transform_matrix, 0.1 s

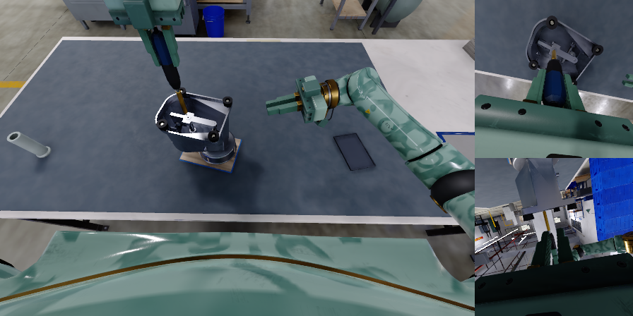R 469 -81 996, -9 97 -24, -100 -10 0, 12. L 487 157 1115, -1 0 -100, 0 -100 0, 28. Base. Head 1 62. Camera 131 1 1353, 46 1 -89, 2 -100 0
right matrix: 0.018 -0.995 -0.094 0.469 -0.239 -0.096 0.966 -0.081 -0.971 0.005 -0.239 0.996; gripper: 0.012
left matrix: 1.000 0.004 -0.007 0.487 0.004 -1.000 0.004 0.157 -0.007 -0.004 -1.000 1.115; gripper: 0.028
base: 0.000 0.000 0.000
head: 0.020 1.087

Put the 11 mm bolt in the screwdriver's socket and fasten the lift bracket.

right matrix: 0.019 -0.995 -0.094 0.469 -0.240 -0.096 0.966 -0.081 -0.971 0.004 -0.241 0.996
left matrix: 1.000 0.004 -0.006 0.487 0.004 -1.000 0.004 0.157 -0.006 -0.004 -1.000 1.116; gripper: 0.018
